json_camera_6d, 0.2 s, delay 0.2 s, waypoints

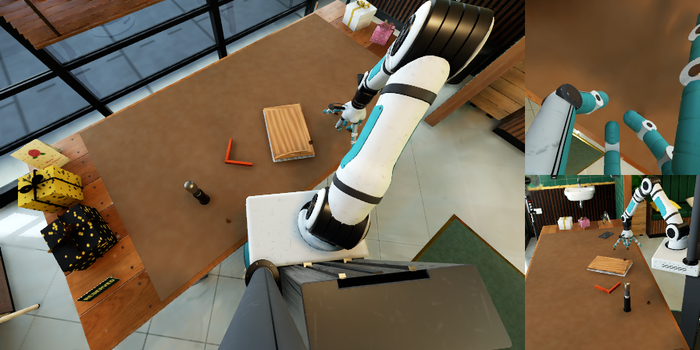R 387 -228 914, 0 39 92, 89 -43 18, 26, tips 0 -21 146, 111 -36 131, 13 17 146, -13 17 146, -112 -36 130. Base. Camera 836, 0 -38 -92
{"arm": {"position": [0.387, -0.228, 0.914], "rotation": [-0.465, -0.816, 0.343, 0.885, -0.427, 0.184], "gripper": 0.026, "thumb": [0.000, -0.021, 0.146], "index": [0.111, -0.036, 0.131], "middle": [0.013, 0.017, 0.146], "ring": [-0.013, 0.017, 0.146], "little": [-0.112, -0.036, 0.130]}, "base": [0.000, 0.000, 0.000]}

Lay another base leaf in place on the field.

{"arm": {"position": [0.395, -0.229, 0.915], "rotation": [-0.185, -0.909, 0.374, 0.983, -0.170, 0.071], "gripper": 0.027, "thumb": [0.000, -0.021, 0.146], "index": [0.113, -0.036, 0.128], "middle": [0.013, 0.017, 0.146], "ring": [-0.013, 0.017, 0.146], "little": [-0.113, -0.037, 0.129]}, "base": [0.000, 0.000, 0.000]}
